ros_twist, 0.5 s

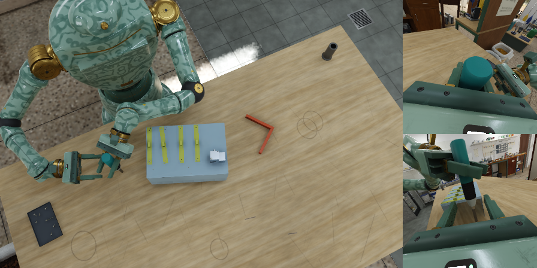R 536 -213 198, 37 93 0, 93 -37 0, 62. L 584 -189 254, 60 -71 -37, -76 -65 0, 33. Base. Camera 943 8 1384, -29 13 -95, 43 90 0

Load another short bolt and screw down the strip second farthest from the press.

right_twist: {linear: {x: 0.022, y: 0.057, z: 0.003}, angular: {x: -0.03, y: 0.02, z: 0.00}}
right_gripper: {position: 0.055}
left_twist: {linear: {x: 0.000, y: 0.000, z: 0.000}, angular: {x: 0.00, y: 0.00, z: 0.00}}
left_gripper: {position: 0.024}
cmd_vel: {linear: {x: 0.000, y: 0.000}, angular: {z: 0.000}}
